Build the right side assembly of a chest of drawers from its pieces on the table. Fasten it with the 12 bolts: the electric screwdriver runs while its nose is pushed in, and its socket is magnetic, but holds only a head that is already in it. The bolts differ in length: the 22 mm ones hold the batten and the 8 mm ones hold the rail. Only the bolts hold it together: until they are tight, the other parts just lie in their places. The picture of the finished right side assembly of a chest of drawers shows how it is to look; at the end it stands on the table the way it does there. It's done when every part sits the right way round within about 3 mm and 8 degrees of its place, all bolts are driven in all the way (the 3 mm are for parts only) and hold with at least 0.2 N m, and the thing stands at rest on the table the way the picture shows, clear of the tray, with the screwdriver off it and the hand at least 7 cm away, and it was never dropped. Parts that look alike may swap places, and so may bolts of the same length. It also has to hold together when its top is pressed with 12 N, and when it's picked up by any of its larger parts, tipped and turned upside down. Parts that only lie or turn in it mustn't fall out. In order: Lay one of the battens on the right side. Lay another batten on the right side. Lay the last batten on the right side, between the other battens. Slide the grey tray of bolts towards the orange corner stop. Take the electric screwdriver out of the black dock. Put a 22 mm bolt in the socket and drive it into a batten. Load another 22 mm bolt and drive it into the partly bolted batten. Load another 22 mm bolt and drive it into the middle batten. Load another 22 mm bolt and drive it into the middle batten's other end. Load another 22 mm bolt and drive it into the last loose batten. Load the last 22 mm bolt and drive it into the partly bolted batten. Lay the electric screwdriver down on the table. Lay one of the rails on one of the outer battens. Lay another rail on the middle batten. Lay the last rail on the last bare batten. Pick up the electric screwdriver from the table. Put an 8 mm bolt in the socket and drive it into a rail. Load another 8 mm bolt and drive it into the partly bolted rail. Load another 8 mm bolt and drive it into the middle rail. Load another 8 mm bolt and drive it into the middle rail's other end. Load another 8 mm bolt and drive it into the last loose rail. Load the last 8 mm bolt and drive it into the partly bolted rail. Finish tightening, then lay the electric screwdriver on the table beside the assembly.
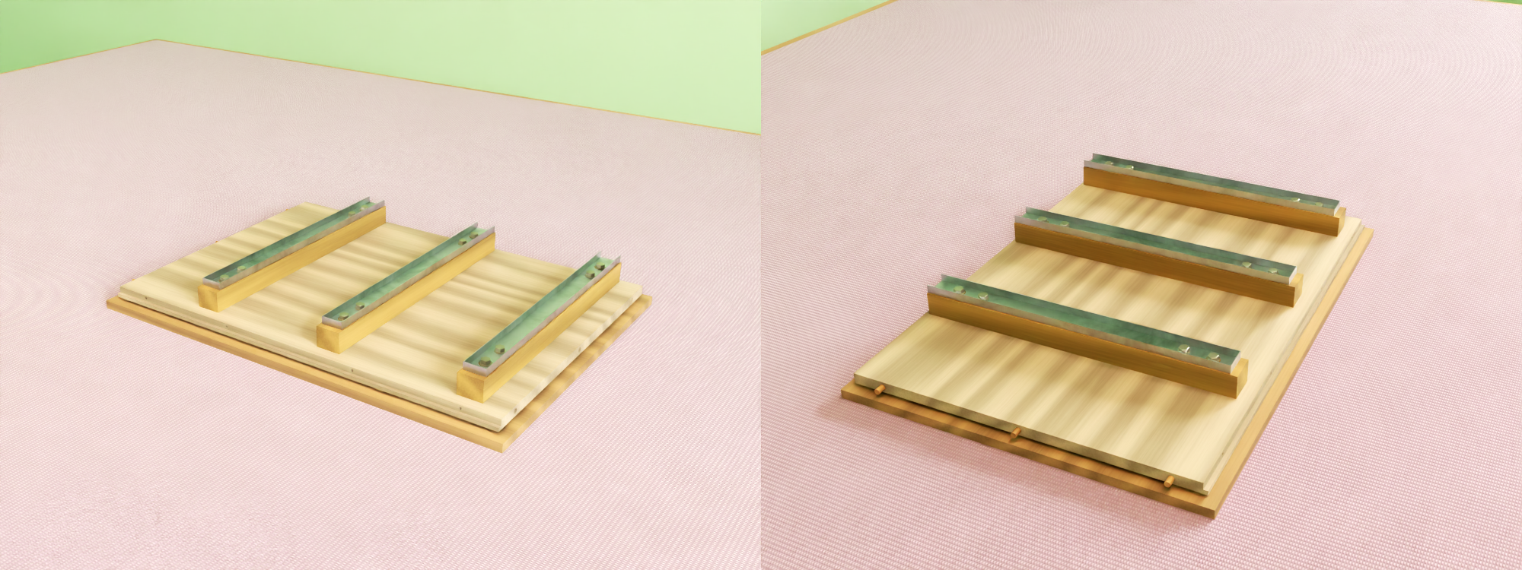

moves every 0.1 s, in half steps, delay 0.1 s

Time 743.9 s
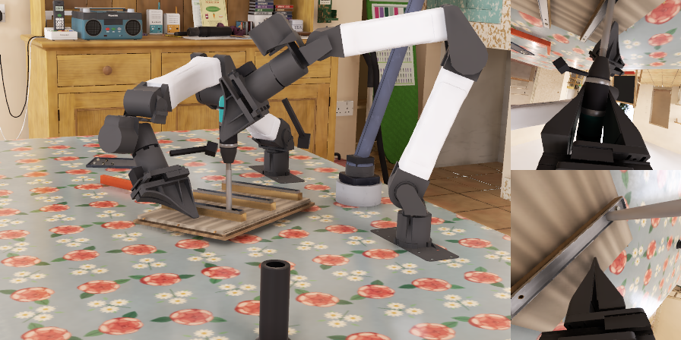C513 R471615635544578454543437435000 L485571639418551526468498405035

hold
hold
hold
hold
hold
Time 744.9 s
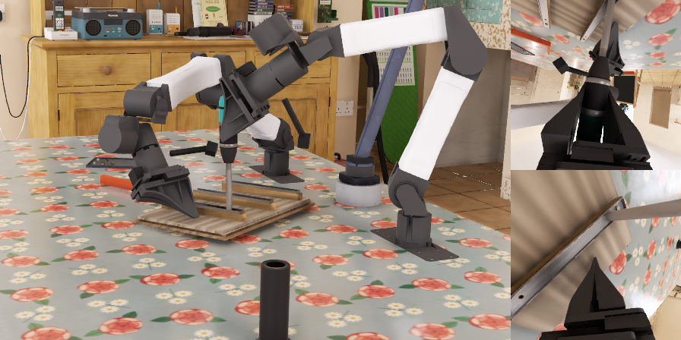C513 R471615635544577454543437435000 L485571639418551526468498405035

hold
hold
hold
hold
hold
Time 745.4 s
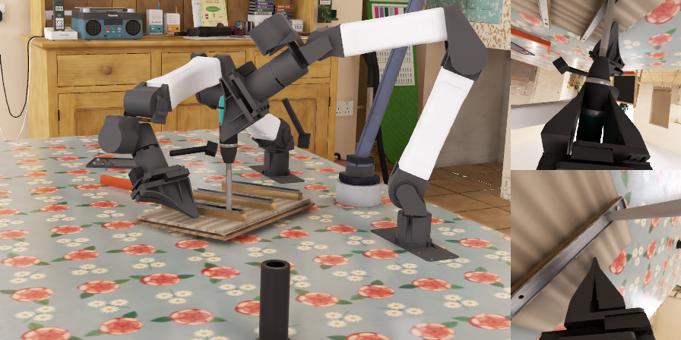C513 R471615635544577454543437435000 L485571639418551526468498405035

hold
hold
hold
hold
hold
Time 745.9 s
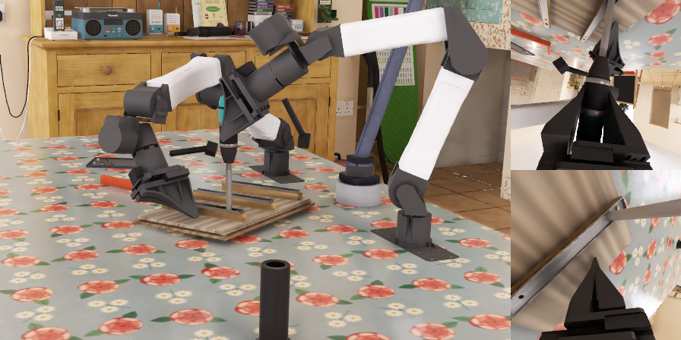C513 R471615635544577454543437435000 L485571639418552526468498405035

hold
hold
hold
hold
hold
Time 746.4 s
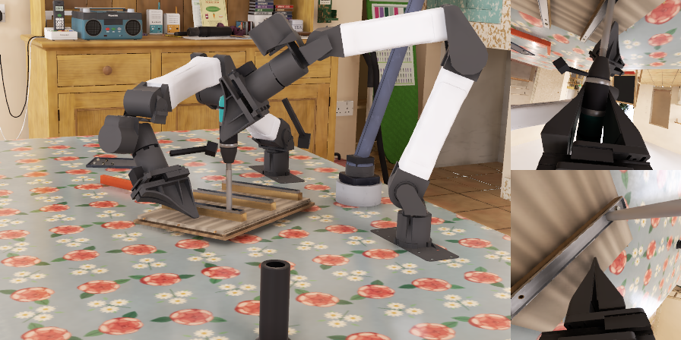C513 R471615635544577454543437435000 L485571639418552526468498405035

hold
hold
hold
hold
hold
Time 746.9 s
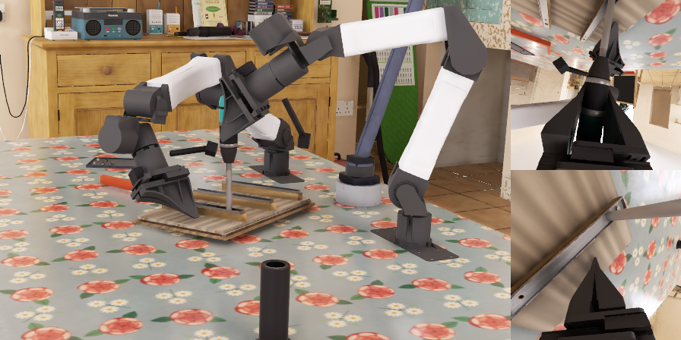C513 R471615635544577454543437435000 L485571639418552526468498405035

hold
hold
hold
hold
hold
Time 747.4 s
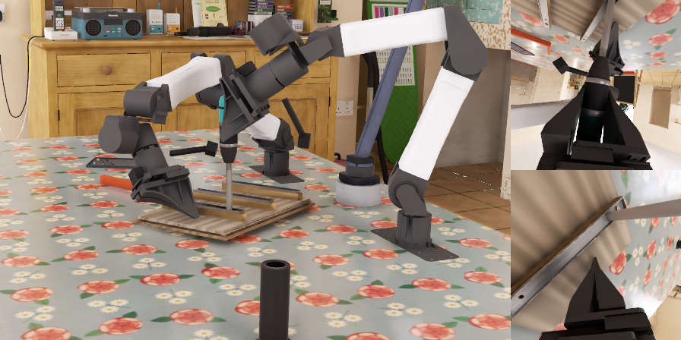C513 R471615635544577454543437435000 L485571639418552526468498405035

hold
hold
hold
hold
hold
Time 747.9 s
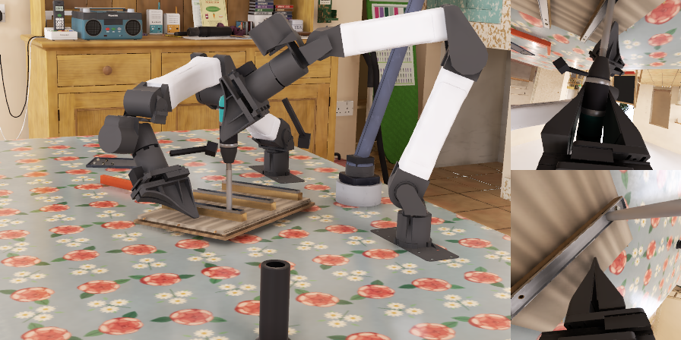C513 R471615635544577454543437435000 L485571639418552526468498405035

hold
hold
hold
hold
hold
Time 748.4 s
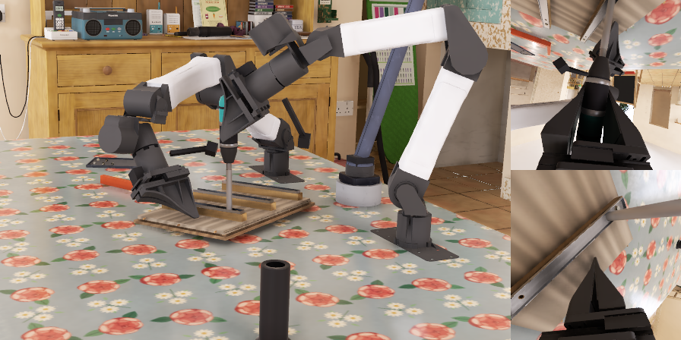C513 R471615635544577454543437435000 L485571639419552526468498405035

hold
hold
hold
hold
hold
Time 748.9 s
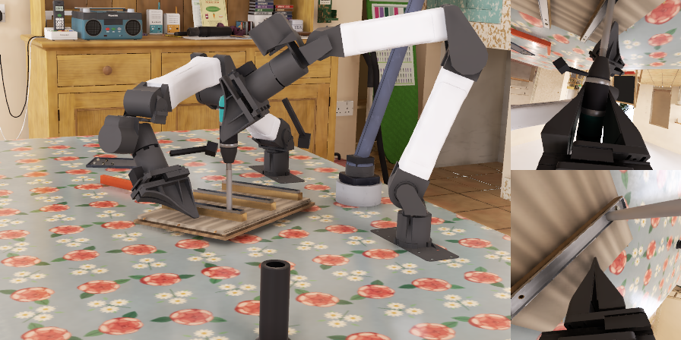C513 R471615635544577454543437435000 L485571639419552526468498405035

hold
hold
hold
R474534515 L480456502
R475534513 L480460502
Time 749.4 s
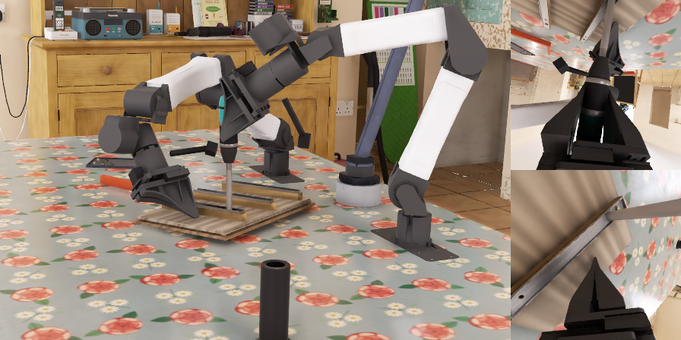C513 R471615635544577454543437435000 L485571639419552526468498405035

R477534514511500515500 L480462502
R477534512 L480464502505498519500
L480466502
R480534511 L480466502
L480468502
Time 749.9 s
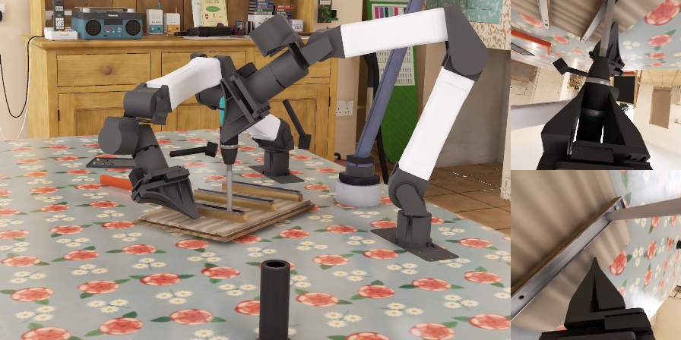C513 R471615635544577454543437435000 L485572639419552526468498405035

R480532511509500515500 L480468502
R480532511 L480470502
L480470502
R483530510508500512500 L480472502
L480472500504498517500
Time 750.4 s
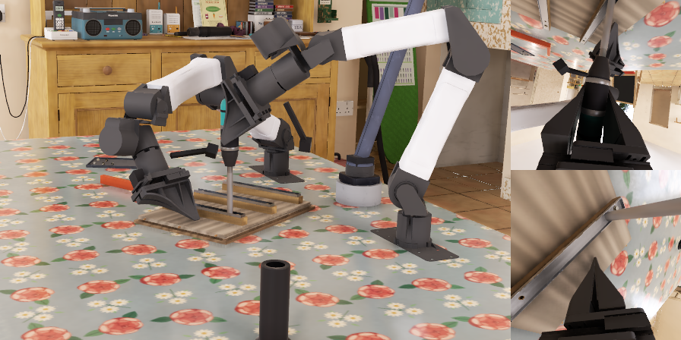C513 R471616635544578455543438435000 L485573639418551526468498405035

hold
hold
hold
hold
hold
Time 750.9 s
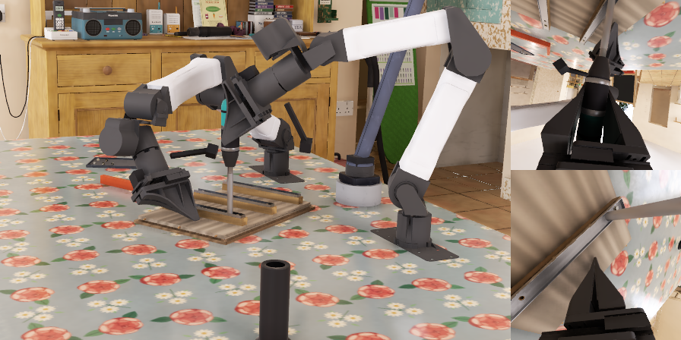C513 R471616635544578455543438435000 L486573639418551526469498405035

hold
hold
hold
hold
hold
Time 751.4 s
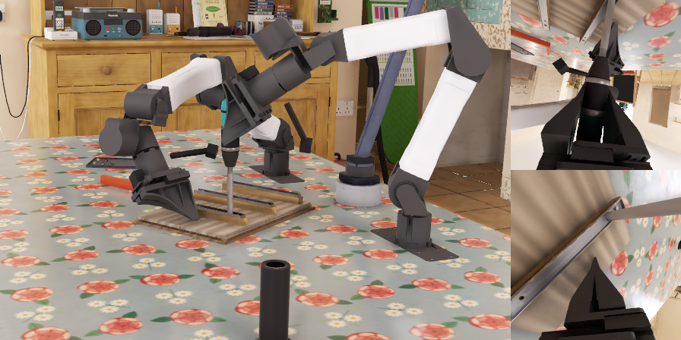C513 R471616635544578455543438435000 L486573639418551526469498405035

hold
hold
hold
hold
hold
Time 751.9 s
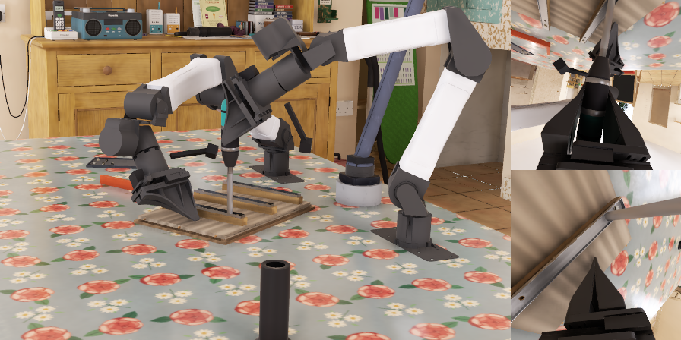C513 R471616635544578455543438435000 L486573639418551526469499405035

hold
hold
hold
hold
hold
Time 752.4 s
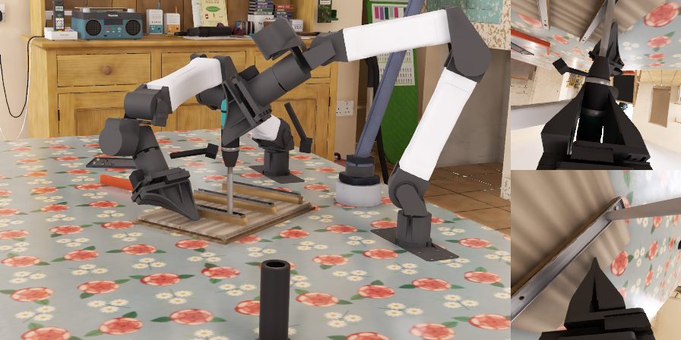C513 R471616635544578455543438435000 L486573639418551526469499405035

hold
hold
hold
hold
hold
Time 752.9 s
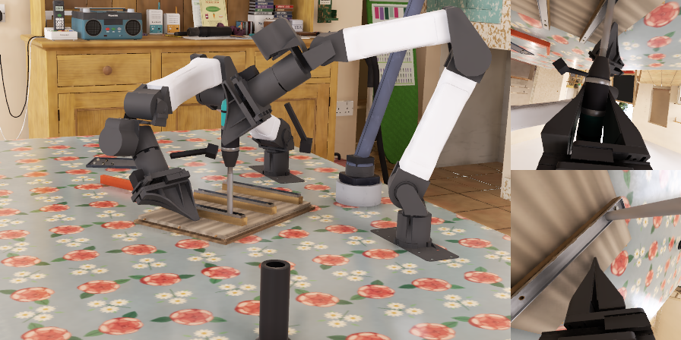C513 R471616635544578455543438435000 L486573639418551526469499405035

hold
hold
hold
hold
hold
